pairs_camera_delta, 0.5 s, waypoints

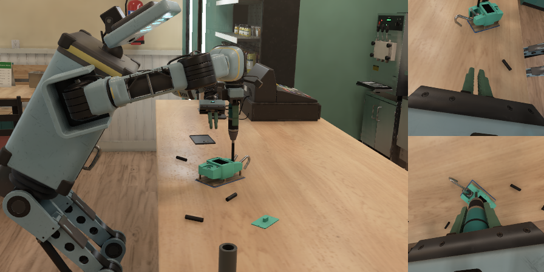R 107 -53 1621, 2 97 26, 10 26 -96, 36. L 41 -44 1956, 5 86 -51, -100 0 -9, 10. Base. Camera 578, 2 -97 -26

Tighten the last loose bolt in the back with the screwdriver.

R: position x=+0 y=+3 z=+1 rotation rx=+0.1 ry=-0.1 rz=+0.3 grip=-36 | L: position x=+0 y=+0 z=+0 | base forward=+0 left=+0 turn_left=+0.0
